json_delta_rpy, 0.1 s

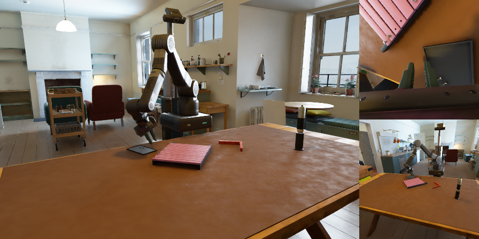R 282 -378 57, -14 45 -88, 5 -89 -46, 19. Base. Camera 1463 -921 415, -84 51 -19, 52 85 -1

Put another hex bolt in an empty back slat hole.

{"arm": {"position": {"x": -5.0, "y": -8.1, "z": -1.1}, "rotation": {"roll": -1.1, "pitch": 6.5, "yaw": -3.1}}}
